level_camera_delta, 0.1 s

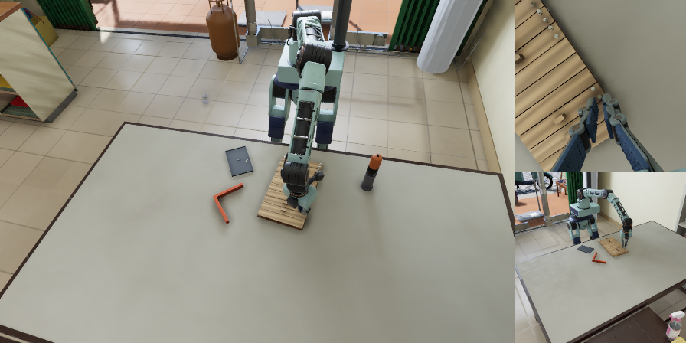R 94 972 551, 13 98 14, 75 -1 -66, 11. Base. Camera 1025, -6 80 60, 100 8 0

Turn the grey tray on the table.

R492481507500497500500
